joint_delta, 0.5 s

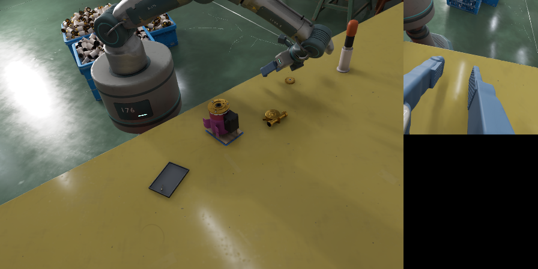R joints -71 61 63 26 92 36, 115 580 74, -59 -36 -72, -47 88 -5, 48. Torso joints 109. Base. Camera 1142 394 781, -70 -10 -71, -1 99 -13

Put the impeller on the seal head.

R531584406685494557500 B500500500
